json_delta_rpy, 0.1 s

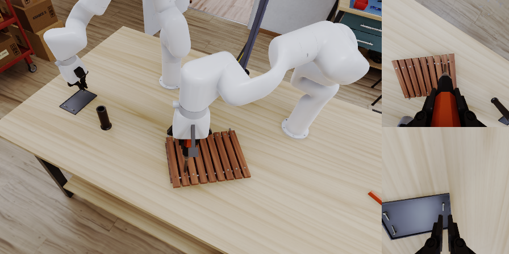R 347 -652 60, -12 7 -99, -98 14 13, 9. L 541 -18 267, -1 -1 -100, 49 -87 1, 30. Camera 958 134 887, -59 -21 -78, -42 90 8

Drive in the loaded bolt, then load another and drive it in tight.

{"left": {"position": {"x": 1.4, "y": 1.6, "z": -0.1}, "grip": 0.00}}
